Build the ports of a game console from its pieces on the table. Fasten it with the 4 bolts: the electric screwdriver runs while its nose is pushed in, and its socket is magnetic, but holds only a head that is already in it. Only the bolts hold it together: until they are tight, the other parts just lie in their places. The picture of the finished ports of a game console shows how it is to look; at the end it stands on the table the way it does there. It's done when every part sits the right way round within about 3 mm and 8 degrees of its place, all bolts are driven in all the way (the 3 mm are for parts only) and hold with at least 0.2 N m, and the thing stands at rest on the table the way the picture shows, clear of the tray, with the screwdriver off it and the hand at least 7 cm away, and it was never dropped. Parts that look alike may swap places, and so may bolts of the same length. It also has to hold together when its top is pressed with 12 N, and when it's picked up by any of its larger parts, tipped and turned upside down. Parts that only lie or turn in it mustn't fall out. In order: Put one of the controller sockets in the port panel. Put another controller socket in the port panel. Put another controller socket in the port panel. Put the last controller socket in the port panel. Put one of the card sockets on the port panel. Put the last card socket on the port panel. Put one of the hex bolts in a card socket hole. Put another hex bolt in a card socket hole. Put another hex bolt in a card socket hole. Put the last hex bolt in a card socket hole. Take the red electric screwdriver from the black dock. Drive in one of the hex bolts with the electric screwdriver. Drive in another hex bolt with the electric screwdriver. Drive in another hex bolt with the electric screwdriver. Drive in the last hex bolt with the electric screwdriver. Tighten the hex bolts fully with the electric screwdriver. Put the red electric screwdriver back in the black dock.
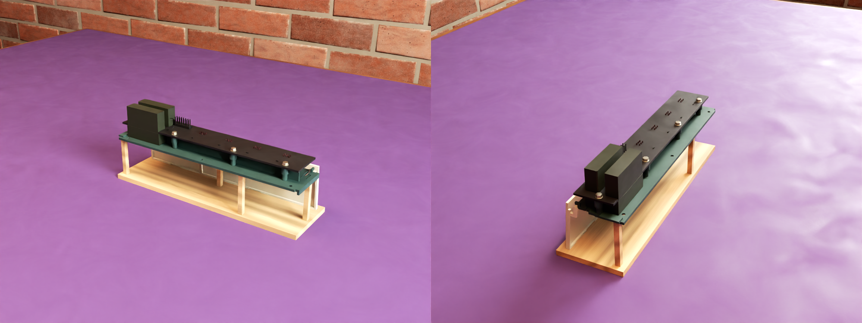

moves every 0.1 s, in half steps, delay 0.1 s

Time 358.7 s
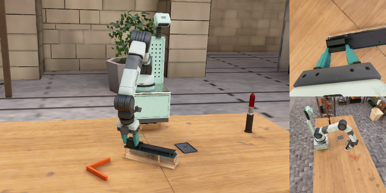C515 R490650601513594531591501459048e497533633

R500502502500500500510
hold
hold
R500498498
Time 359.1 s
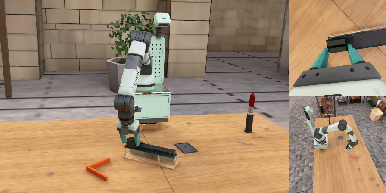C515 R490651601513594531591501459059e497533633

R502494498
R502490498
R502484500
R500476500
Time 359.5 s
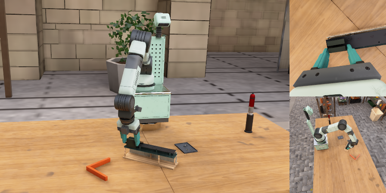C515 R490650601513594531591501459058e497533633

R500468498
R500462498
R500462498
R498466500
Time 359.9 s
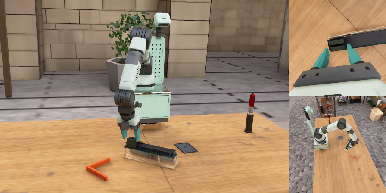C515 R490644601513594531591501459058e498529635

R498476500
R498486500
R500494500
hold
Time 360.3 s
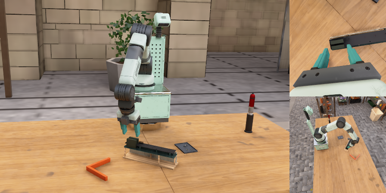C515 R490638600513594531591501459058e498525638

hold
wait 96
R508500504
R522498509498502500504
R543496516498506500500
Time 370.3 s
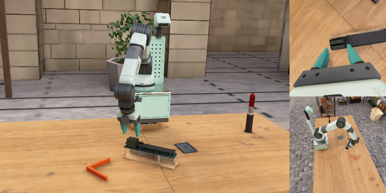C515 R491638601513594531591501459058e499524638

R561496521498510500523
R581498528498512502500
R595500532498514502500
R597504532496514502500
